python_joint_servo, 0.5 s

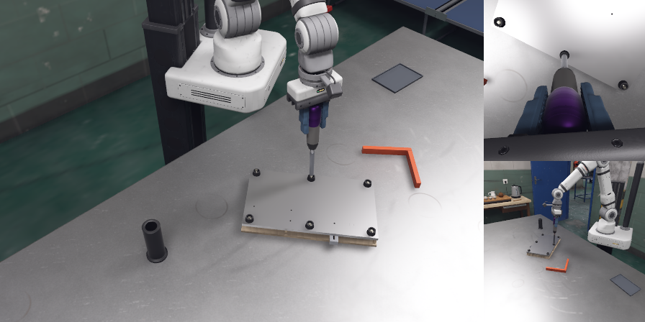R joints 50 13 119 4 44 -5, 353 -333 963, 9 -3 -100, -74 -67 -5, 34. Torso joints 455. Base. Camera 449 -1152 1651, -22 67 -71, 95 31 0
arm.servo_j([0.872, 0.227, 2.081, 0.074, 0.761, -0.091])
arm.gripper.move(0.034)
torso.move(0.455)
base.move(0.000, 0.000, 0.000)

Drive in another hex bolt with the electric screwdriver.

arm.servo_j([0.872, 0.235, 2.085, 0.075, 0.749, -0.092])
arm.gripper.move(0.000)
